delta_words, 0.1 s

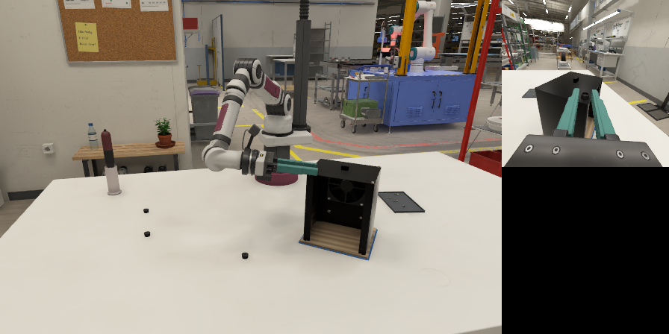R 150 291 790, 99 9 -11, -11 1 -99, 23. Camera 497, 0 34 94, 100 1 0

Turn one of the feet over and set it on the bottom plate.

R left 1 up 14 tipaway 0
